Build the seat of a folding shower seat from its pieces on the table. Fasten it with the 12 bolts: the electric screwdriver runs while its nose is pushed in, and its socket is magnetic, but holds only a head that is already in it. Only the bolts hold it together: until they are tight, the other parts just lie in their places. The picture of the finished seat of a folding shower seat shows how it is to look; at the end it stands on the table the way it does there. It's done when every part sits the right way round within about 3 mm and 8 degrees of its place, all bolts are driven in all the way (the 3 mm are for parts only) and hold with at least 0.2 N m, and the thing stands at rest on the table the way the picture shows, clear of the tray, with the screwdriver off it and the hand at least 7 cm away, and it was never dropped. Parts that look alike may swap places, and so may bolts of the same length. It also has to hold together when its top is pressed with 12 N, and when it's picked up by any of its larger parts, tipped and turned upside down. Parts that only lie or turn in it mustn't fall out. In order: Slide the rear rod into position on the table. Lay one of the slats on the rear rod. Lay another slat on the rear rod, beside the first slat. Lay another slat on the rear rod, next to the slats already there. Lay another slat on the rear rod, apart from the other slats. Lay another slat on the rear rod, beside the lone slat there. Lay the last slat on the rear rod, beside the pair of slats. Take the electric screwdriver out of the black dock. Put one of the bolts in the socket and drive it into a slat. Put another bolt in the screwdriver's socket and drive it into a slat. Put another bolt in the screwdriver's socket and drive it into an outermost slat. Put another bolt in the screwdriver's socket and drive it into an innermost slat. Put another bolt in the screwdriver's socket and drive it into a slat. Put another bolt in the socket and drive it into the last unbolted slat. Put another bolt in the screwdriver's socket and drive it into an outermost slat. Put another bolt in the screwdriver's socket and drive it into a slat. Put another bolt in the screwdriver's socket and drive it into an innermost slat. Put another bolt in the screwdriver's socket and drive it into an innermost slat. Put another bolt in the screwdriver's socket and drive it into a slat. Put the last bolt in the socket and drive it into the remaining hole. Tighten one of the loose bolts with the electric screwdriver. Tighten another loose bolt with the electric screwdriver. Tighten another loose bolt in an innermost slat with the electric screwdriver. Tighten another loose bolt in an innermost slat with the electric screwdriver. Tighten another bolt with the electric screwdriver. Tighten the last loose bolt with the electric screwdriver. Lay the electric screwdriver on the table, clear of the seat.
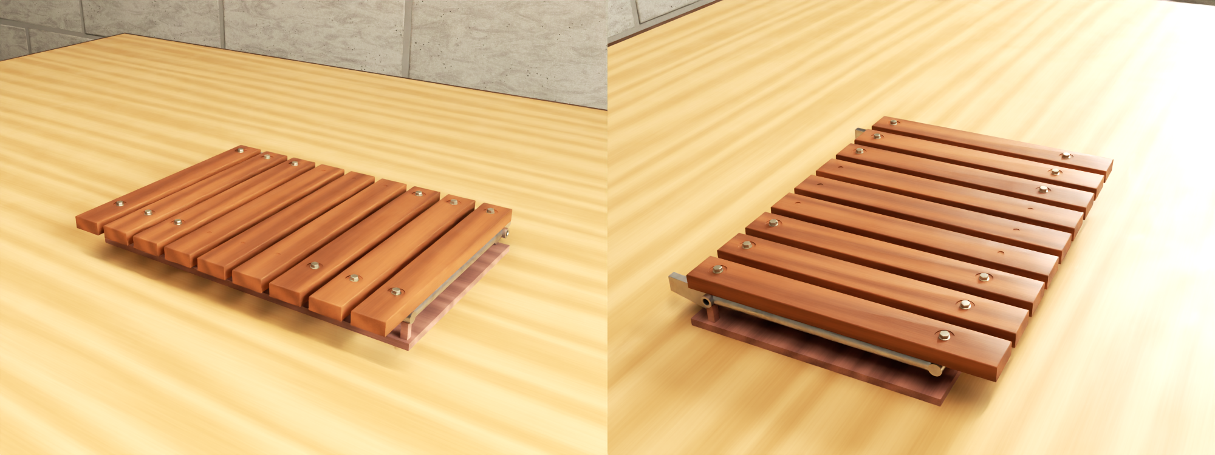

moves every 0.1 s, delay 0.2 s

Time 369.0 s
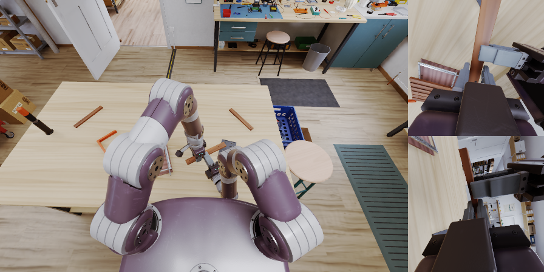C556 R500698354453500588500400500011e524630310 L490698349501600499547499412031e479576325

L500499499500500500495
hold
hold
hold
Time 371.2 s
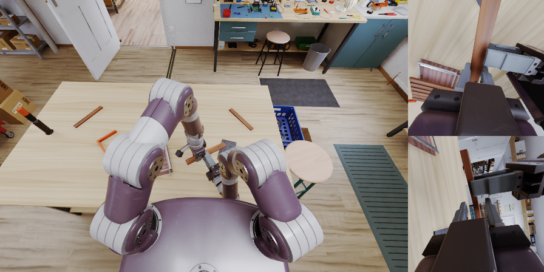C556 R502699350453501588500400501050e525631308 L491699349501600499547499412026e480576325

R527500495487508511500 L491493500501494500500e493495498
R528501504483511514500 L484495500500489500500
R529502511479513517500 L475498500499483500500
R529499514479515519500 L466503502500478501500
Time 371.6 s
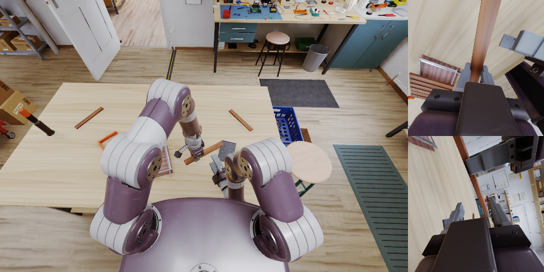C556 R512701348461509592514402516060e529629308 L487698349501600500553499415026e478576325

R529499513479517520500 L460511503500474501500
R528499510480518521500 L457514504500471500500
R527499507481519521500 L456514505500471501500
R525499505482519521500 L455514503500471501500
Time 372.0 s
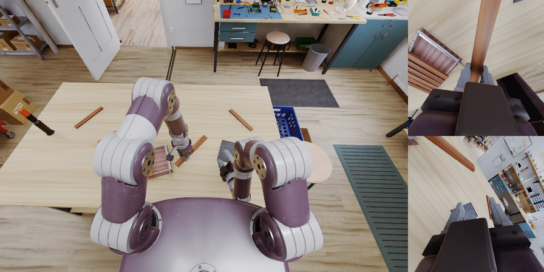C556 R526701354479532592552424538060e536615313 L470702351501600499583498445026e465578329

R524499503482519521500 L455514503500470501500
R521498501483520521500 L455514503500470501500
R518497499484520521500 L456514503500471501500
R517495497484521521500 L459516503501474501500
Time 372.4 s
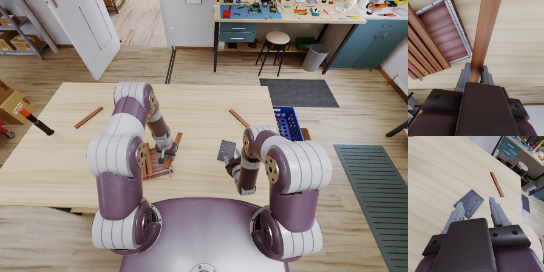C556 R537700355492551585584457534060e541602315 L450709352501600498599499487026e450584333

R518494495483521519500 L464517503501477501500
R520492492481521516500 L473519502500482501500
R522489487478520512500e513457491 L481522501500487501500
R523483482475517508500 L490523501501492501500
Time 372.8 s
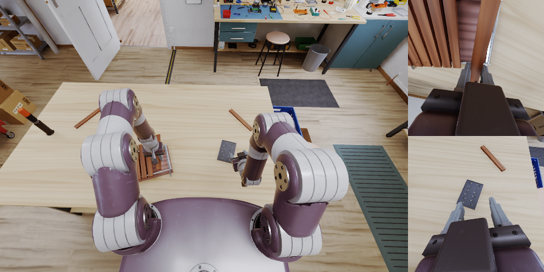C556 R545698353499571571599490511060e546588315 L435717354501600498598500522026e438593334

R523477477472513505500 L497521500
R520471473470510503500 L500515499
R516465471470507503500 L500509499
R512465473473505503500e507462489 L500504498
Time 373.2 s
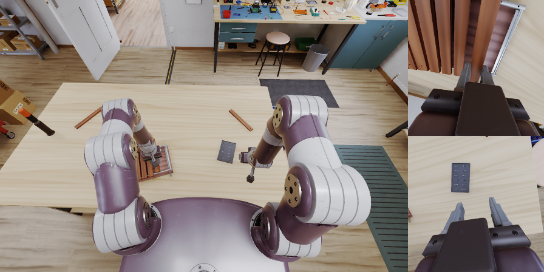C556 R555689343503593537600500491060e551567308 L432727354500600499596500529026e436602336

R510468476477504502500
R507476483484502502500
R504484488489501501500
R501490493
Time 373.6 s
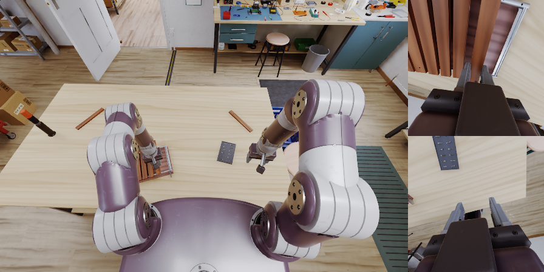C556 R558678333500600505599500484060e554556303 L432731354500600499596500529026e436606336

R500496497498500500500
hold
hold
hold
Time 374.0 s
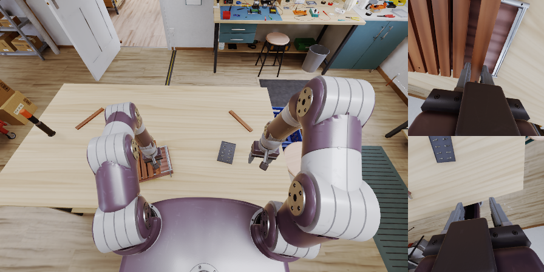C556 R559676332500600500599500484060e554555302 L432730354500600499596500529026e436606336

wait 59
L500500500
L500503500
L499506500
L499509500
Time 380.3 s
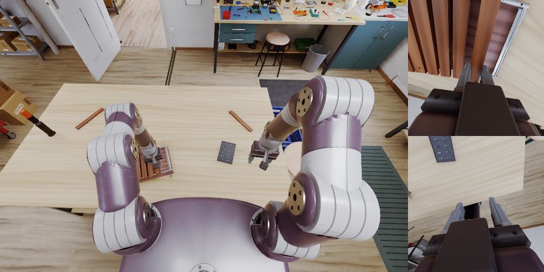C556 R559676332500600500599500484060e554555302 L432731354500600499596500529026e436607336

L499510500
L500509500
L500506499
L500503499
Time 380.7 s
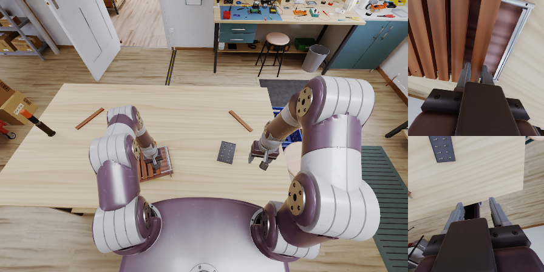C556 R559676332500600500599500484060e554555302 L432735354500600498596500529026e435610336

L500501499
hold
L501500499499500500515
L501500499499500500505
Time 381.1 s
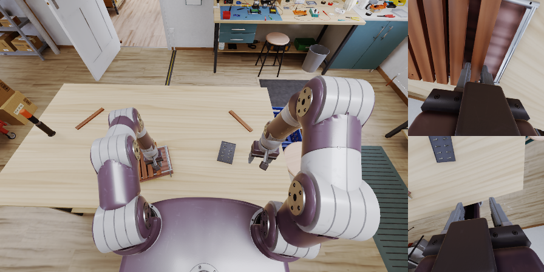C556 R559676332500600500599500484060e554555302 L431737355500600499596500529026e435612336

hold
hold
L500498499
L500495499
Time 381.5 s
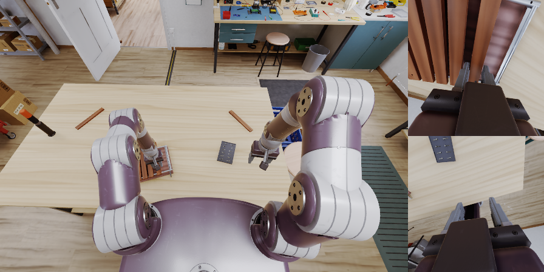C556 R559676332500600500599500484060e554555302 L432737354500600498596501529031e435613336

L500491499
L501488500500504500500
L502488502500511500500
L503492506500524500500
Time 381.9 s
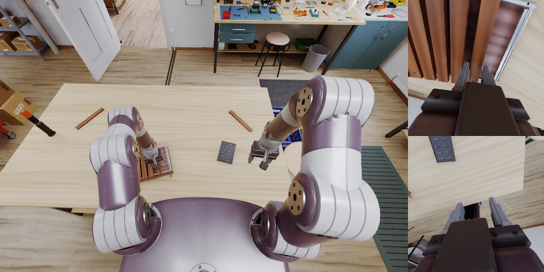C556 R559676332500600500599500484060e554555302 L432734354500600498596501528031e435611336

L503496510500536500500
L503498512500542500500
L504499512500543500540
L503500512500544500540
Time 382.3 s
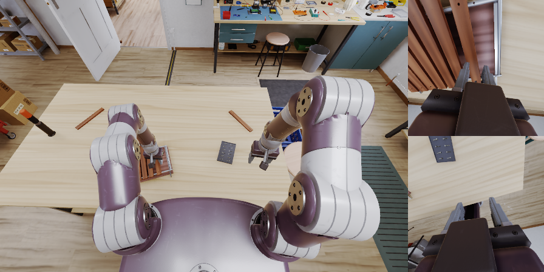C556 R559676332500600500599500484060e554555302 L433732359500600498597500477031e437608337

L503501511500544500540
L503502511501544500531
L503502512501541500500
L503506508500532500500
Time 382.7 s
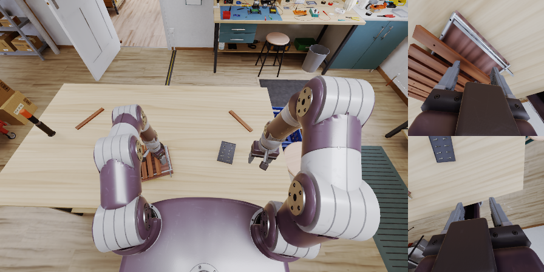C556 R559676332500600500599500484060e554555302 L434732365500600499561499421094e439611338

L501508506500522500500
L499507502500511500500
L497506499
L496503498501500500500
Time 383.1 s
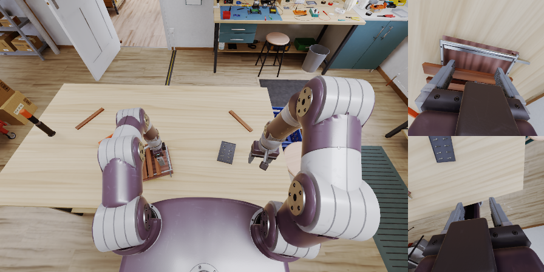C556 R559676332500600500599500484060e554555302 L435736367500600498529498404094e439615338

L495500498
L495499498
L497499498
L498499498
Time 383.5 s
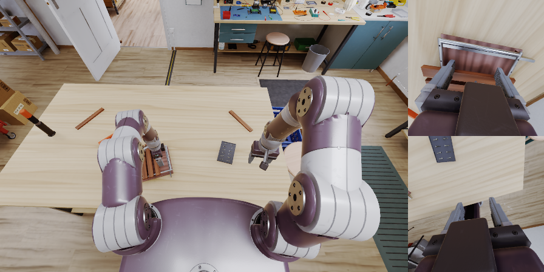C556 R559676332500600500599500484060e554555302 L433737367500600499529499404094e438616338

hold
hold
hold
hold
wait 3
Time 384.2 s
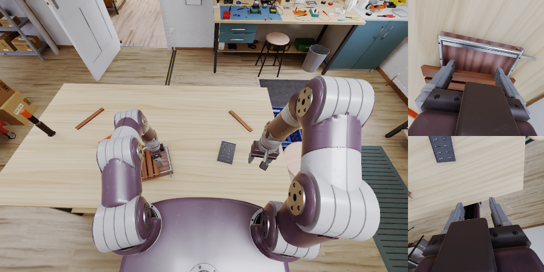C556 R559676332500600500599500484060e554555302 L432737367500600499529499404094e437616338

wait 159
R500497499
R500492499 L501498499
R500487499 L502495499
R499482499 L503490500
R499480499 L503484500500499500500
R500482499 L504477498500497500500
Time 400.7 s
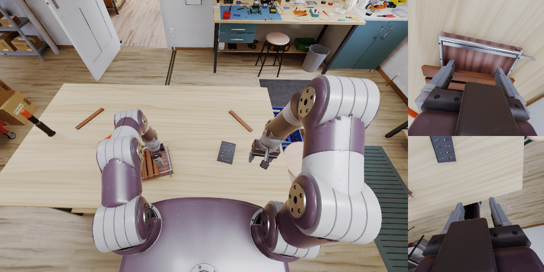C556 R559672332500600500599500484060e553553300 L433736367500600499529499404094e438615338

R500487499 L505471495500494500495
L506466491500489500500
L507463487500483500495
L508461482499478500500
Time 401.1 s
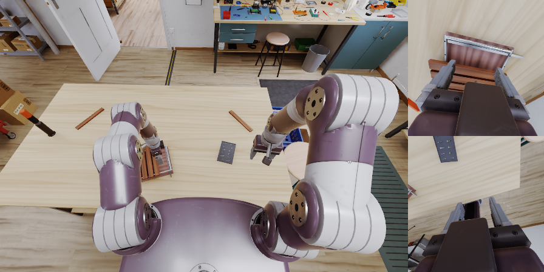C556 R558665332500600500599500484060e553548295 L434727366500600499534499406089e439606338

L508460478499476499495
L508459478499474499500
L508459478499473500495
L508459477499473500500
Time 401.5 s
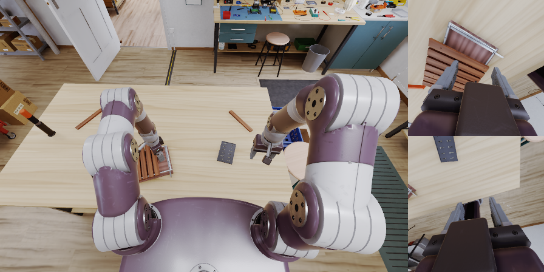C556 R558665332500600500599500484060e552548295 L438710359500600499561499421079e441587333

L509458477499474500495
L509458476499474499500
L508458476499474499495
L508459477499474500500
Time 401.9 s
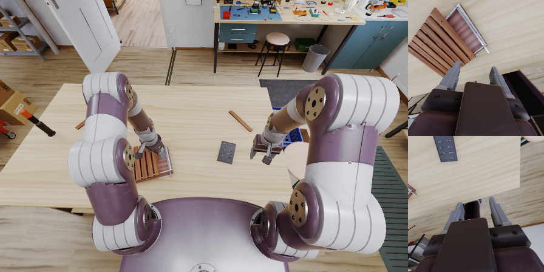C556 R558665332500600500599500484060e552548295 L442689348500600499590500456069e445564321

L508461478499475500496
L507466481499479499500
L505473485499483499500
L503481490499488500500
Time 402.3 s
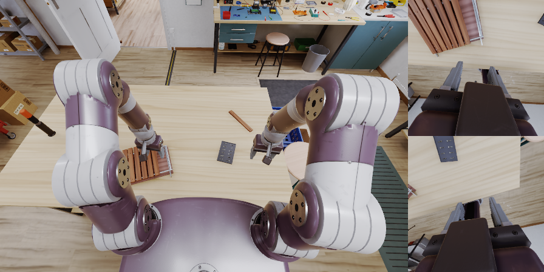C556 R558665332500600500599500484060e552548296 L445671339500600500600500493060e448550307

L502489494499493500500
L501495497
hold
R500499499
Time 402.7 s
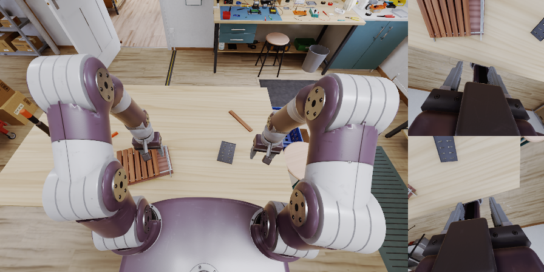C556 R558665332500600500599500484060e552548296 L446665335500600499600500509060e449546302

hold
hold
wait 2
B500492500
B499479500
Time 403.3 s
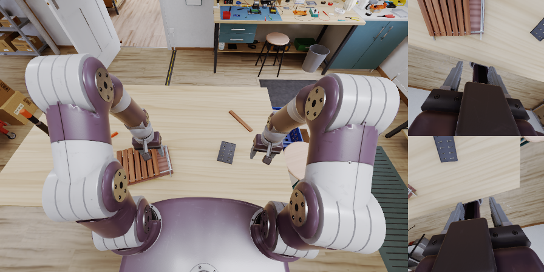C556 R558665332500600500599500484060e552548295 L446664335500600498600500509060e449546302

B499470500
B499471500
B500482500
hold
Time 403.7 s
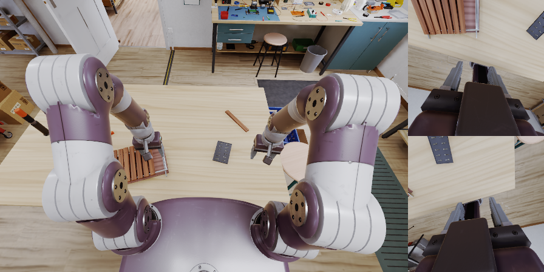C556 R558665332500600500599500484060e552548296 L447664335500600498600500509060e449546302

hold
hold
hold
hold
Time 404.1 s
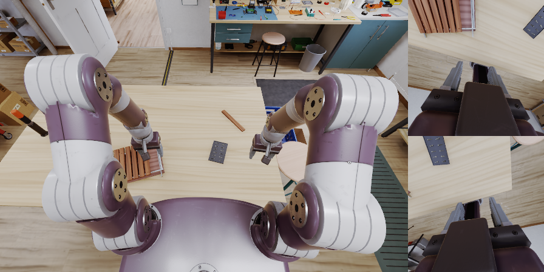C556 R558665332501600500599499484060e553548295 L446665335501600498600500509060e450546302

hold
hold
hold
hold
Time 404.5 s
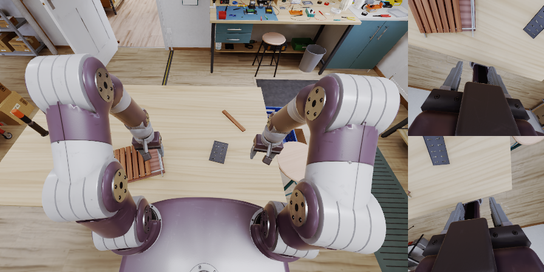C556 R558665332500600500599500484060e551548296 L446664335500600498600500509060e448546302

hold
hold
hold
R501500499 L501500499
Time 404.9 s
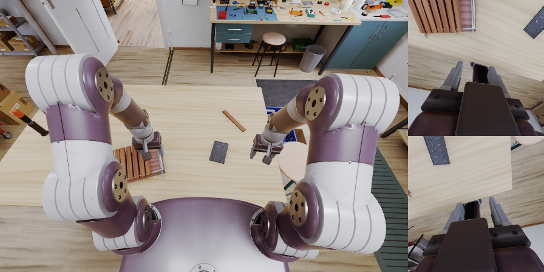C556 R558665332500600500599500484060e553548295 L447664335500600498600500509060e449546302

R500503499 L500503499
R499508499e500509500 L499508499e500509499
R500514499e500516498 L500513499e500515497
R500518498e500520498 L500517499e500519498
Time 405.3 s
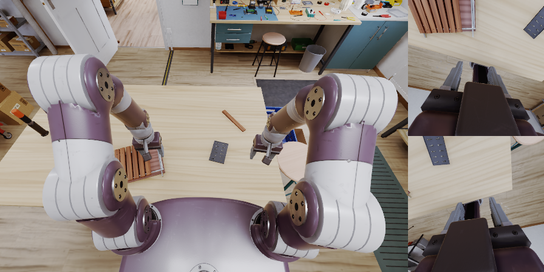C556 R558666332500600500599500484060e552549296 L446665335500600498600500509060e449547303

R500521498e500522499 L500521499e500522499
R500525499e500526499 L500526498e500526499
R500528499e500529499 L500528499e500529499
R500531499e500532499 L500530499e500532499
